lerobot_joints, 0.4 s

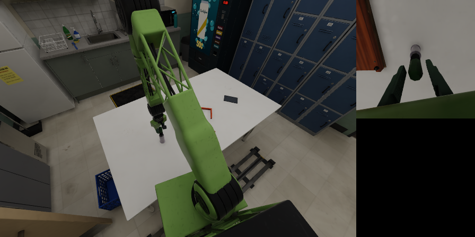R joints -12 46 139 3 -6 160, 582 113 165, 1 0 -100, -50 87 -1, 48. Torso joints 807. Base. Head -19 50. Camera 13 169 964, 61 -21 -77, -33 -94 0
{"j1.pos": -12.3, "j2.pos": 46.5, "j3.pos": 139.3, "j4.pos": 2.7, "j5.pos": -6.3, "j6.pos": 159.6, "grip.pos": 46, "t1.pos": 807.3, "forward.pos": 0.0, "left.pos": 0.0, "turn_left.pos": 0.0, "pan.pos": -19.2, "tilt.pos": 49.9}

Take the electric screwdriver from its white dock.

{"j1.pos": -12.3, "j2.pos": 50.9, "j3.pos": 138.8, "j4.pos": 1.6, "j5.pos": -10.4, "j6.pos": 160.7, "grip.pos": 46, "t1.pos": 807.4, "forward.pos": 0.0, "left.pos": 0.0, "turn_left.pos": 0.0, "pan.pos": -19.1, "tilt.pos": 50.0}
